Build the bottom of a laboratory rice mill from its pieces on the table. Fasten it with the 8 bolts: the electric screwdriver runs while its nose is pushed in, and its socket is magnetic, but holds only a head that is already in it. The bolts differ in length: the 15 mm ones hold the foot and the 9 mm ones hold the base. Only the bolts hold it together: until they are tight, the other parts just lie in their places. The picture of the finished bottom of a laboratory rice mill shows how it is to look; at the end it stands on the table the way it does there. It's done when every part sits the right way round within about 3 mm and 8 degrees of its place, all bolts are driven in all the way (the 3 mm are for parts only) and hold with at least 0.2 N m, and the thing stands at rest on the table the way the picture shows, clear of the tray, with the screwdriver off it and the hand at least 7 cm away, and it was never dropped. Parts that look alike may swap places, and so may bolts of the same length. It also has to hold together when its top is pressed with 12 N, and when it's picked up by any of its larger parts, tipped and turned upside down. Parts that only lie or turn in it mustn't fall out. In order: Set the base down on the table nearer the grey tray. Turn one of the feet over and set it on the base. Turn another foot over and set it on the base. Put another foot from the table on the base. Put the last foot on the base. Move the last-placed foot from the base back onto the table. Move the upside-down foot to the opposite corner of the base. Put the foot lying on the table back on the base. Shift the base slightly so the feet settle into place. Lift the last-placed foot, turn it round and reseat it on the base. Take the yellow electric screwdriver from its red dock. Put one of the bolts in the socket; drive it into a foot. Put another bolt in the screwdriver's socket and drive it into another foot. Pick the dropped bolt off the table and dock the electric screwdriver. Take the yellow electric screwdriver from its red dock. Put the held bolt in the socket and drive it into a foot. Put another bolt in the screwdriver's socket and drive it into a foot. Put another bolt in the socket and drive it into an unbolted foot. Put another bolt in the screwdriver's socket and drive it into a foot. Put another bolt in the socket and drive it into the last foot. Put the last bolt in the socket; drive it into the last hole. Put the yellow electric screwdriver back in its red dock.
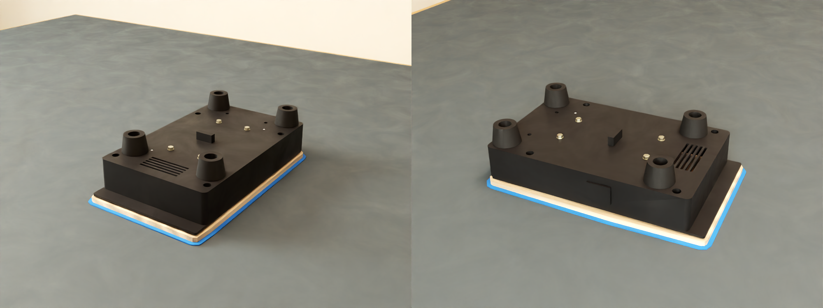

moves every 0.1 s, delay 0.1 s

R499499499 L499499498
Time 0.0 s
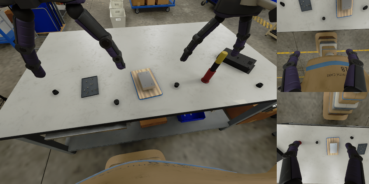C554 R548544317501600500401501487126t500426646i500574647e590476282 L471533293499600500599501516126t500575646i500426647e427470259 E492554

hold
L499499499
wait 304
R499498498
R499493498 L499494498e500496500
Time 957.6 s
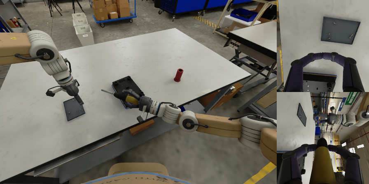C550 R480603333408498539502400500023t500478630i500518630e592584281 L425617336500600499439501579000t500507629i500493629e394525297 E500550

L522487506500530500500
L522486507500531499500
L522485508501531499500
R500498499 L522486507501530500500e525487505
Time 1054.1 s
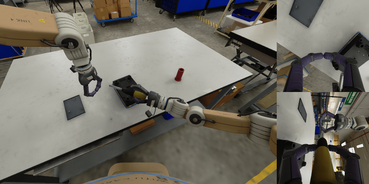C550 R490602340408498540502400500023t500479630i500518631e598580282 L446608341500600499536501593006t500512630i500490630e415514302 E500550

R518499512 L524526468
R512498508 L524528467500500500500
R506498504t500520487 L520527472
L514526480
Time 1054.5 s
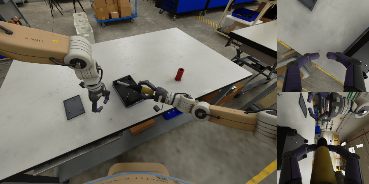C550 R498602345408498539502400500023t500479630i500518631e600578282 L456620328499600499536501593017t500517630i500484631e417520304 E500550

L508524489
L503522495
L499517499
L499511499
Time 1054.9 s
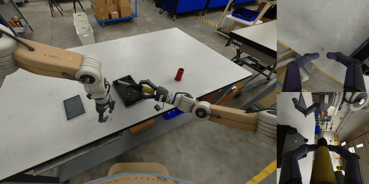C550 R499602346408498540502400500023t500479630i500518631e601578282 L460631322499600499536501593017t500517630i500483631e420528306 E500550

L499506499
hold
hold
hold
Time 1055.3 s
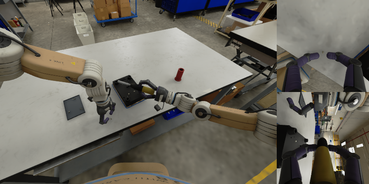C550 R499602346408498540502400499023t500479630i500518631e601578282 L460635323500600499536501593017t500517630i500483631e421531306 E500550

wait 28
L501500499
L504501499
L507502499
L509502500
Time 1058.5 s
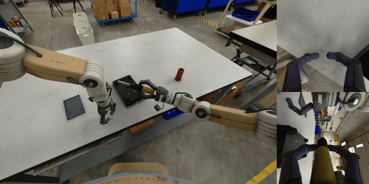C550 R499602346408498540502400500023t500479630i500518631e601578282 L461635323500600499536501593017t500517630i500483631e422532306 E500550

L509503500
L508503500
L505503501
L501504500
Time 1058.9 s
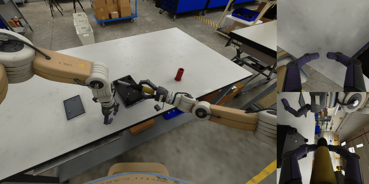C550 R499602346408498540502400500023t500479630i500518631e600578282 L465637323500600499536501593017t500517630i500483631e425533306 E500550

L498504500
L497501500
L496499501
L495499500
